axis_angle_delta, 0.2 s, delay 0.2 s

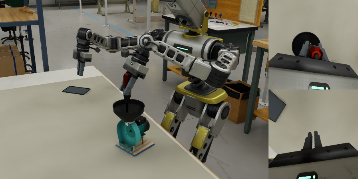R 462 -400 192, 21 0 -98, 0 100 0, 9. L 553 72 266, 47 -12 -87, -27 -96 -1, 30. Base. Camera 1278 920 724, -62 -68 -38, -74 67 1

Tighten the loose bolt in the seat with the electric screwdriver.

right position: 0.0 0.0 0.0; gripper: 0.9
left position: 0.0 0.0 -0.4; rotation: 0.08 1.00 0.00 0.4; gripper: 0.0
base: 0.0 0.0 0.0
